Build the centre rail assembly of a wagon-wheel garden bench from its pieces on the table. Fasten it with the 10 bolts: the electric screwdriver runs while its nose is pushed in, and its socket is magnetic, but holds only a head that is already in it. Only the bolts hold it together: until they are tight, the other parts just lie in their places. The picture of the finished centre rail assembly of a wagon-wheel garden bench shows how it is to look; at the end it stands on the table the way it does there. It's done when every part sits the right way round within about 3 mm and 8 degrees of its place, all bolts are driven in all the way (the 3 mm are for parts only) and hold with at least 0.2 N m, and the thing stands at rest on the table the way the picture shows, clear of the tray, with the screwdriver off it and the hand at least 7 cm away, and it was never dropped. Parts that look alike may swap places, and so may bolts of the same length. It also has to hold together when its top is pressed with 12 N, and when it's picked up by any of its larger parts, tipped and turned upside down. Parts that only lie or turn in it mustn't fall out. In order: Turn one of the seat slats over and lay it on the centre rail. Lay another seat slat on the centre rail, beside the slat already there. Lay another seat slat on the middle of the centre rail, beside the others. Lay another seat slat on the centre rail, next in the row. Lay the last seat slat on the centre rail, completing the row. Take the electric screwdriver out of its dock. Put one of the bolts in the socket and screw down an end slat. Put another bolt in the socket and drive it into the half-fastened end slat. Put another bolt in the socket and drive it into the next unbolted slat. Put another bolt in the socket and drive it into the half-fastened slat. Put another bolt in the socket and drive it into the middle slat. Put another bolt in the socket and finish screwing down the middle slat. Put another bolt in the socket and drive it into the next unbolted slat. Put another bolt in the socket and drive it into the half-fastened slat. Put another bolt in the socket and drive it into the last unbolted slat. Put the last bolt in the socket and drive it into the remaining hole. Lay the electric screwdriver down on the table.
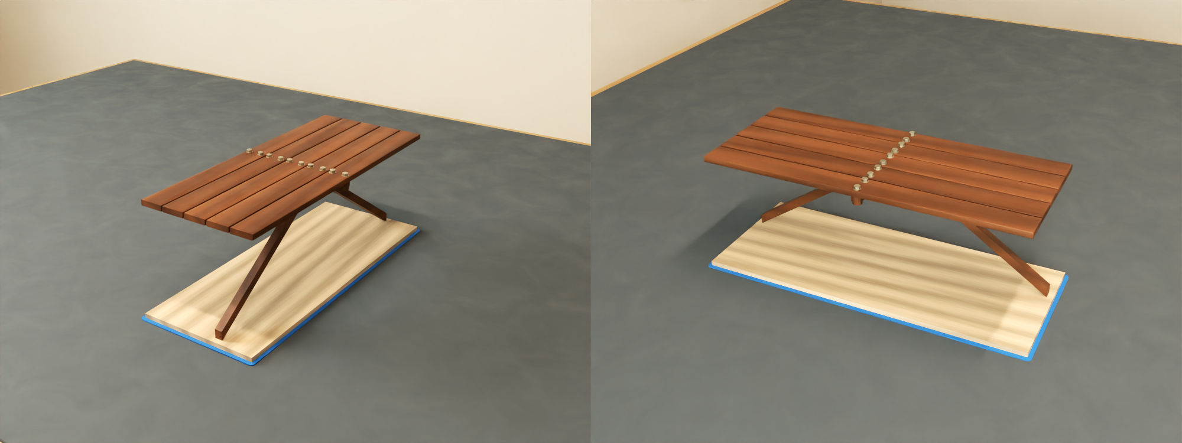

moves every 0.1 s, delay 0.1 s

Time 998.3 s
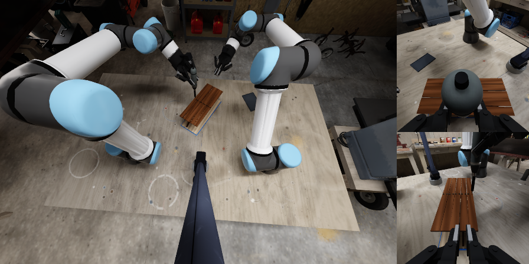C568 R530661416451549428417500556010 L495640381562567459444501417031

R492509488 L497503497
R489512484 L499502500
R487515481 L500502500
R486516480 L500502500
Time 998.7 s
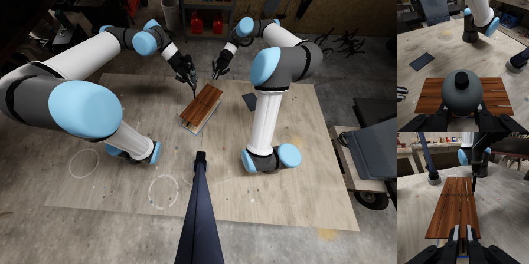C568 R526665410451549428417500556010 L494642380562567459444501417031

R487515480 L500502500
R488515482
R490513486 L500501500
R493510490
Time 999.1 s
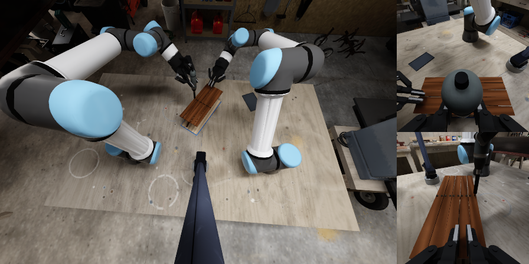C568 R521672402451549428417500556010 L495643380562567459444501417031

R496508494
R498506497
R500505499
R500504500
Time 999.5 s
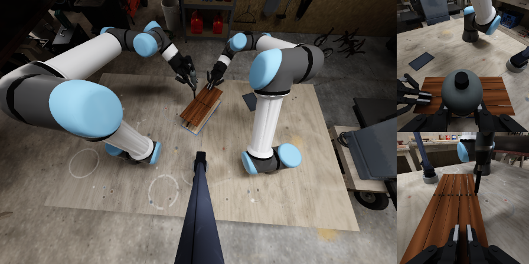C568 R519675400451549428417500556010 L495643380562567459444501417031

hold
hold
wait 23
L500501500
L500502500
